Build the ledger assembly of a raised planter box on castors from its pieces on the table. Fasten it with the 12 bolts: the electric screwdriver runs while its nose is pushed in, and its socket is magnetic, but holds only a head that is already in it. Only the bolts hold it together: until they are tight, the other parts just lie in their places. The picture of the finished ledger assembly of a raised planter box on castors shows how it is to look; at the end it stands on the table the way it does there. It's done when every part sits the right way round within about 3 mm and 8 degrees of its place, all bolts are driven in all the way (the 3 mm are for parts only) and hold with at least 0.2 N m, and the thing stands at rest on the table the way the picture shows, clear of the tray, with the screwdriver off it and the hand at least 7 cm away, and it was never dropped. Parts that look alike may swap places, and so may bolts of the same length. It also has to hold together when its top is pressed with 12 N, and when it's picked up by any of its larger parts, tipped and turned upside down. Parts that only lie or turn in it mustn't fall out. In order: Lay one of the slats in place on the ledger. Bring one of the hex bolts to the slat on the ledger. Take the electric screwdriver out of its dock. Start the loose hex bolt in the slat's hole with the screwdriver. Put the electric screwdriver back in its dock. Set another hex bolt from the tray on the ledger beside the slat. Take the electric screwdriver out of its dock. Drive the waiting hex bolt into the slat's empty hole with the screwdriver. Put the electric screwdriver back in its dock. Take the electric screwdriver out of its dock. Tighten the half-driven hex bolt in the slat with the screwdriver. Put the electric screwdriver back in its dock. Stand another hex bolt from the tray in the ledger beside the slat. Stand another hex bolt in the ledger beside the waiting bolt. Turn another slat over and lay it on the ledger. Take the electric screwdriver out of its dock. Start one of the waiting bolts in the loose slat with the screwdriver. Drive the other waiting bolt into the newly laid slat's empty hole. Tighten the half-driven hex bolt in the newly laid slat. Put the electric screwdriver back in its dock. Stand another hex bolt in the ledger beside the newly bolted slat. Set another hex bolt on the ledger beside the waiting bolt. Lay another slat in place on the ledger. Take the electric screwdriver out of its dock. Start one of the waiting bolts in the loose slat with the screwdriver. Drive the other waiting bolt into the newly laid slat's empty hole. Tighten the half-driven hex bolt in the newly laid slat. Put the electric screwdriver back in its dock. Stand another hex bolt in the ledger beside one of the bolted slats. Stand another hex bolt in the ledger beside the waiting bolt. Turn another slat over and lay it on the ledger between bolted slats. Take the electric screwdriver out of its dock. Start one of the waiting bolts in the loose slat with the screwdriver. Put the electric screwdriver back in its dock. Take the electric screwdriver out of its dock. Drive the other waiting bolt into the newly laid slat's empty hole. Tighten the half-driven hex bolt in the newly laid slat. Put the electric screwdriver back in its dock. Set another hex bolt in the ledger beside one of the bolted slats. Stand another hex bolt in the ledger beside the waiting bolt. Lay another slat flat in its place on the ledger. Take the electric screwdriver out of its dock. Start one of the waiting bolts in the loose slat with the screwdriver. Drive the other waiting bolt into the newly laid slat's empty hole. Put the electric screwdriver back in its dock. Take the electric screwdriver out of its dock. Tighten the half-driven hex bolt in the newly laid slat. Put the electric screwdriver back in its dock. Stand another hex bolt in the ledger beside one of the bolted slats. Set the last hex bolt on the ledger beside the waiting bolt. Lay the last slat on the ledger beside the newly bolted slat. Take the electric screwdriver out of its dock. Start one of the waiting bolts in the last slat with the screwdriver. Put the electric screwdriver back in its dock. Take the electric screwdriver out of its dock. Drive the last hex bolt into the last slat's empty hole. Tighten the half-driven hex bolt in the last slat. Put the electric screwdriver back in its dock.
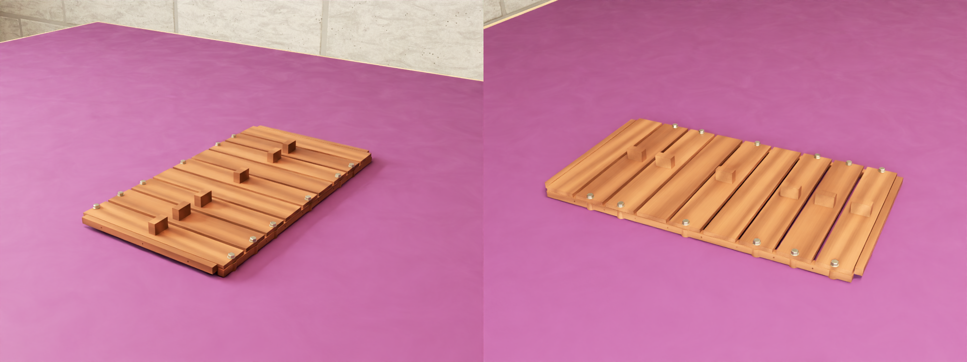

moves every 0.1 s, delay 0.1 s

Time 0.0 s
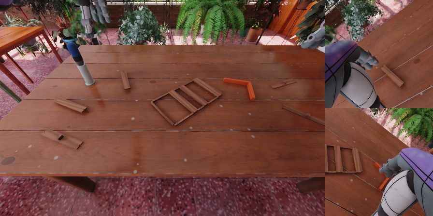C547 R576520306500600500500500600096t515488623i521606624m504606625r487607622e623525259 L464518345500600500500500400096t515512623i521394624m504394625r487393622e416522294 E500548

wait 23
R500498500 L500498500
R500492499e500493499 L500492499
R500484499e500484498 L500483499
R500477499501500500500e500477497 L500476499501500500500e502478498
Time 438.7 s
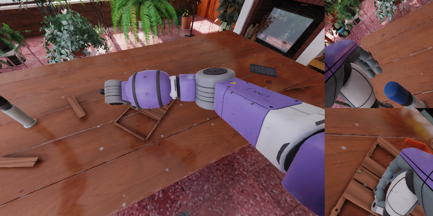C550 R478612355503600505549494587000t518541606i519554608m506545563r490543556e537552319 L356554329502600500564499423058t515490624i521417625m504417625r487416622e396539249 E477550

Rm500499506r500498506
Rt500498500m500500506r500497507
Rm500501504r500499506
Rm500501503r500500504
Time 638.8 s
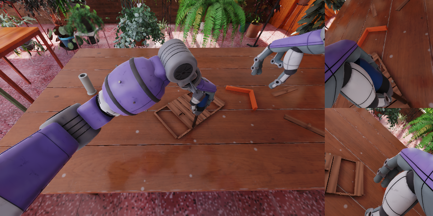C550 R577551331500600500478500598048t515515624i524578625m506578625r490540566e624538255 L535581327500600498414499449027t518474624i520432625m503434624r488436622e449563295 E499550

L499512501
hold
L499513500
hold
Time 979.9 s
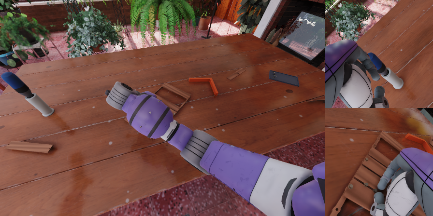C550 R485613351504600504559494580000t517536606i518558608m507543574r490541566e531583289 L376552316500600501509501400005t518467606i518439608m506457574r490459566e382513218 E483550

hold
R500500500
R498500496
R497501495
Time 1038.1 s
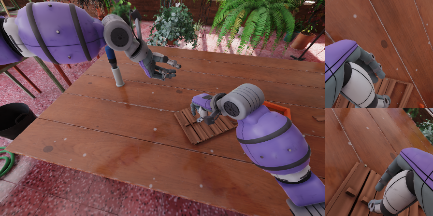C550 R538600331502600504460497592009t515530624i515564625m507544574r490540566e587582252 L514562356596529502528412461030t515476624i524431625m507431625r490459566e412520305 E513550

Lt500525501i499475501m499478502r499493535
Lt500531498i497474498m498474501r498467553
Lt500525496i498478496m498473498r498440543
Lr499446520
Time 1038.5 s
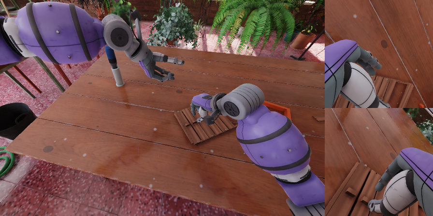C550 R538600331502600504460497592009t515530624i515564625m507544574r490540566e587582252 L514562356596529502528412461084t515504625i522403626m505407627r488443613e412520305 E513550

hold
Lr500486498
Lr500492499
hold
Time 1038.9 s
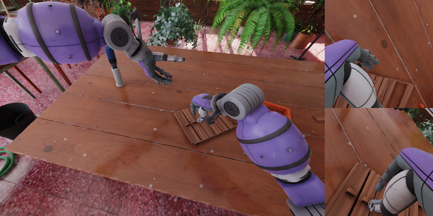C550 R538600331502600504460497592009t515530624i515564625m507544574r490540566e587582252 L514562356596529502528412461096t515512623i522394624m504394625r488397622e412520305 E513550

L497499501501501501500t500497501i499503501m500503500r500501500
L491498505502503504500
L485498510504506507500t501491502i500508501m500505500r500504500
L479497514506509510500m500506500r500504500
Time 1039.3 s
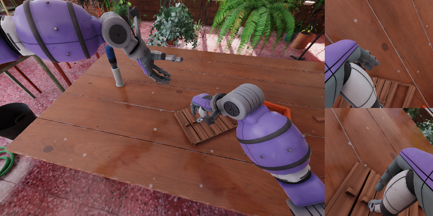C550 R538600331502600504460497592009t515530624i515564625m507544574r490540566e587582252 L511562357594533500530414459096t514510623i521397625m504397625r488396622e412519304 E513550

L476496517507510511500t500492501i500509500m500509500r500508500e499492499
Re501499500 L474495518508510512500t500495500i500505500m500506500r500511500
L473494518508511513500t500492500i500508500m500508500r500511500
L474494518508511513500t500489500m500511500r500511500
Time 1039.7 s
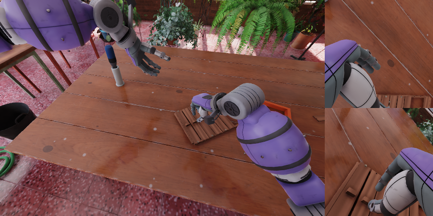C550 R538600331501600504460497592009t515530624i515564625m507544574r490540566e587582252 L502561363588547492536423447080t515501625i521407625m504405625r488405622e412516304 E513550

R500501500 L473496518508511513500i500505500m500506500r500504500
L473496518508511513500t500496500i500505500m500505500r500504500
L473497518508511513500t500501500i500501500m499500500
L472496518508511513500t500494500i500504500m500503500r500503500
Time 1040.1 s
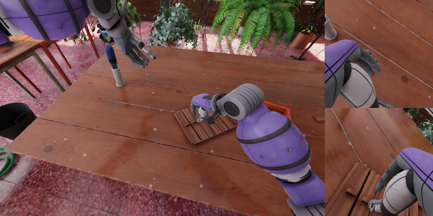C550 R538600331502600504460497592009t515530624i515564625m507544574r490540566e587582252 L490560370576564485539437433063t515491625i521413625m504413625r488414622e413514304 E513550

L472496517508511513500t501482499i500509500m500506500
L473497517508511513500t502472496i500516499m500509499
L474497517508511513500t500505500i500499500m500501500
L475496517508511513500m500497500e503493501
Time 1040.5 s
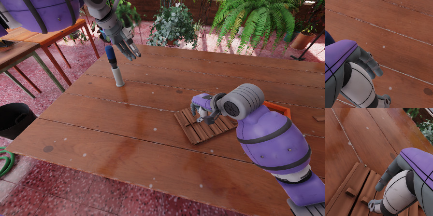C550 R538600331502600504460497592009t515530624i515564625m507544574r490540566e587582252 L476559379556580482537456418033t516471623i521426625m504421625r488416622e414513305 E513550

Re501500500 L475496517509511513500
L475496518509511513500e503495501
Re501505502 L474499517508510513500
L474492519509510512500e503493500
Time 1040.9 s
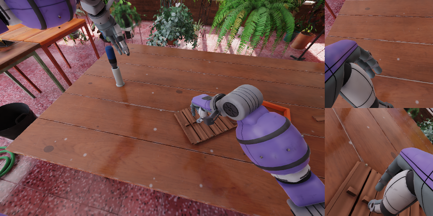C550 R538601331502600504460497592009t515530624i515564625m507544574r490540566e587583252 L464558387537592485529473408058t515490625i521417625m504417625r488416622e415513305 E513550

Re500503500 L473500517507511513500
L474495516508511513500
L475498515508511513500
L474502514508510513500
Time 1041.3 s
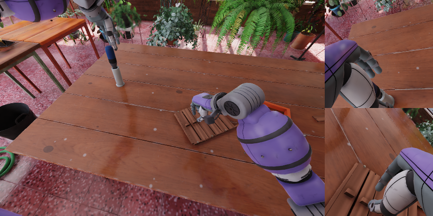C550 R538600331502600504460497592009t515530624i515564625m507544574r490540566e587582252 L452556394517598491517488402058t515490625i521417625m504417625r488417622e416509305 E513550

L477498514508509511500
L482498510506507508500
L488498507503505506500
hold
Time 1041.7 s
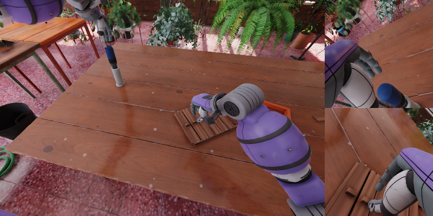C550 R538600331502600504460497592009t515530624i515564625m507544574r490540566e587582252 L442556399501600500506499400058t515490625i521417625m504417625r488417622e415510305 E513550

hold
L500500500
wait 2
Rt500503498i500498501
Rt502510491i501495501
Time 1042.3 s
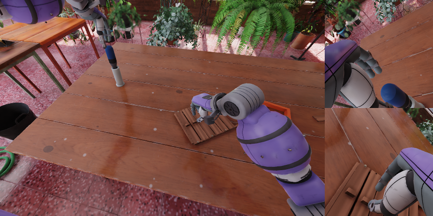C550 R538600331502600504460497592009t515530624i515564625m507544574r490540566e587582252 L441555400500600500505500400058t515490625i521417625m504417625r488417622e416510305 E513550

Rt505517472i501489500
Rt505513463i502486499
Rt503503469
Rt501497485
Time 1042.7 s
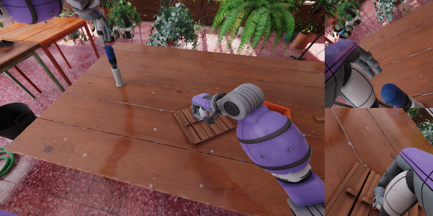C550 R538600331502600504460497592000t520548599i516554626m507544574r490540566e587582252 L441555400500600500505500400058t515490625i521417625m504417625r488417622e416510305 E513550

Rt500498493
Rt500500497
Ri500499500
Rt500500498
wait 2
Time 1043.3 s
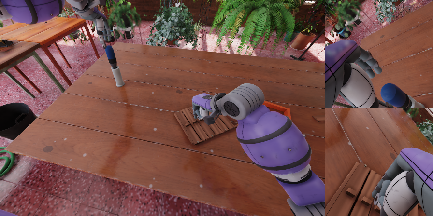C550 R538600331502600504460497592000t521545581i517548625m507544574r490540566e587582252 L441555400500600500505500400058t515490625i521417625m504417625r488417622e416510305 E513550

R501494500
R501488500501501501500
R503490500502501501500
R505496501502500501500
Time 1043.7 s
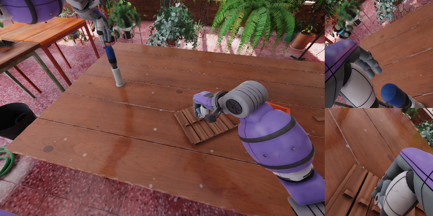C550 R538597331501600505461496592000t521544581i517548625m507544574r490540566e588582253 L441555400500600500505500400058t515490625i521417625m504417625r488417622e416510305 E513550

R506501501503500501500
R506502501503501501500
R507502500504501502500
R507502500504501502500
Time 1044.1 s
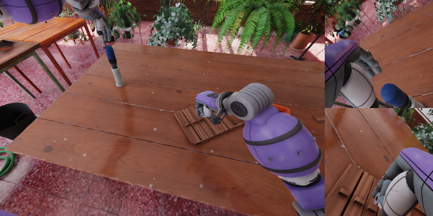C550 R540597332499600509462491592000t521544581i517548625m507544574r490540566e589582250 L441555400500600500505500400058t515490625i521417625m504417625r488417622e416510305 E513550

R507502500503501501500
R506503500503501501500
R506503500504500502500
R507502501504500502500
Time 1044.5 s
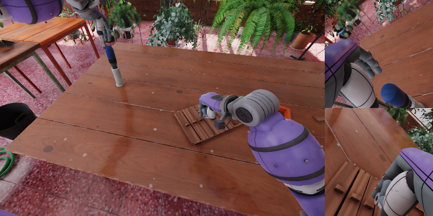C550 R543598332497599514463486592000t521544581i517548625m507544574r490540566e591583246 L441556400500600500505500400058t515490625i521417625m504417625r488417622e416510305 E513550

R510503501505501502500
R514504501507502503500
R520506501511502505500
R526508502515503506500
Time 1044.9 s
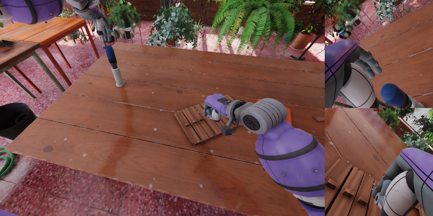C550 R548599333493597523465476591000t521544581i517548625m507544574r490540566e594584240 L441556400500600500505500400058t515490625i521417625m504417625r488417622e416510305 E513550

R529509502517504507500
R530510502517503507500
R524509502514502505500
R518507502510502504500
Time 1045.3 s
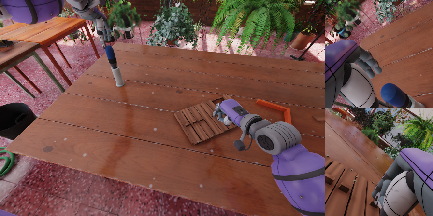C550 R558602334486589543472455585000t521544581i517548625m507544575r490540566e598584225 L441555400500600500505500400058t515490625i521417625m504417625r488417622e416510305 E513550

R510503501506502502500
hold
hold
R500500501
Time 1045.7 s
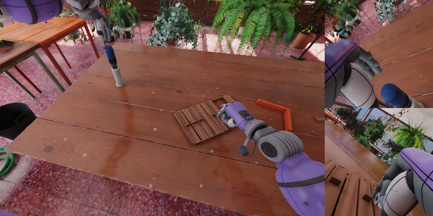C550 R563604335484584552475445580000t521544581i517548625m507544575r490540566e599584220 L441555400500600500505500400058t515490625i521417625m504417625r488417622e416510305 E513550

hold
hold
hold
R500502500
R500504500
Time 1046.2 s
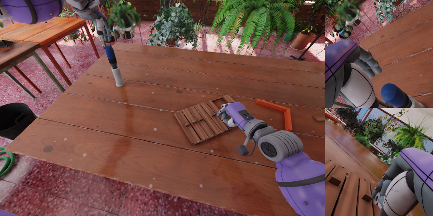C550 R564604335485584552475446580000t521544581i517548625m507544575r490540566e599584220 L441555400500600500505500400058t515490625i521417625m504417625r488417622e416510305 E513550

R500505499
R500505500
R500506500
R500506500
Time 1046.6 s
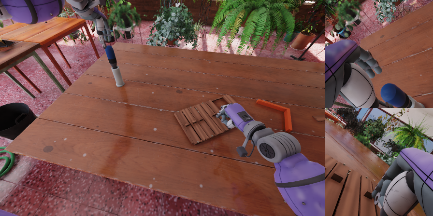C550 R564606335485584552475446580000t521544581i517548625m507544575r490540566e599584220 L441555400500600500505500400058t515490625i521417625m504417625r488417622e416510305 E513550

R500506500
R500505500
R500505500
R500505501
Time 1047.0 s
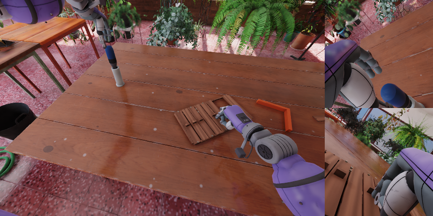C550 R564608335484584552475445580000t521544581i517548625m507544575r490540566e598584220 L441555400500600500505500400058t515490625i521417625m504417625r488417622e416510305 E513550

R500504501
R500504501
R500505500
R500505499
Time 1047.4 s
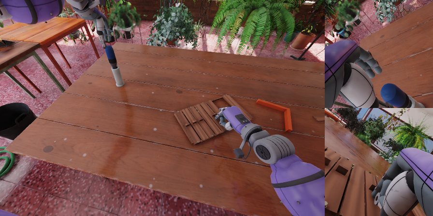C550 R564610336485584552475446580000t521544581i517548625m507544575r490540566e598585220 L441555400500600500505500400058t515490625i521417625m504417625r488417622e416510305 E513550

R500500500
R500499500i500499500
hold
hold
